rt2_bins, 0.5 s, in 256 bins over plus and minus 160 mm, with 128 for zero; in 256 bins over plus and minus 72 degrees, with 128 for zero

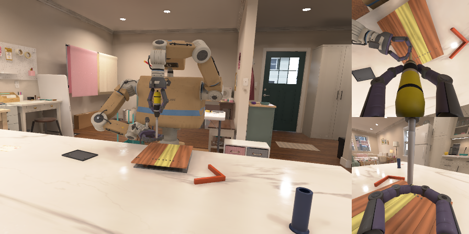R 402 47 112, 71 71 -2, 71 -71 -1, 0, tips 0 -6 129, 0 6 130. L 396 43 256, 2 1 -100, 36 93 1, 25, tips 0 21 146, 0 -21 146. Base. Camera 1319 361 378, -96 -24 -16, -24 97 4

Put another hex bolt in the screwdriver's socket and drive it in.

0 128 128 128 128 128 128 255 128 128 128 128 128 128 127 128 128 127 128 117 235 128 128 128 128 128 128 128 128 128
